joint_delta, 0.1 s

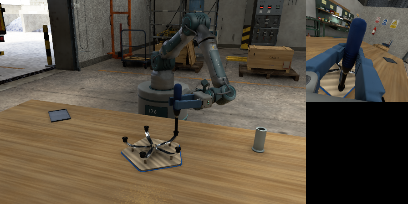R joints -42 50 94 -88 91 -36, 628 209 949, 64 -77 0, -77 -64 -1, 28. Torso joints 72. Base. Camera 1503 407 1265, -90 -28 -34, -31 95 1

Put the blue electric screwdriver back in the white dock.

R500492503499501496472 B500500500
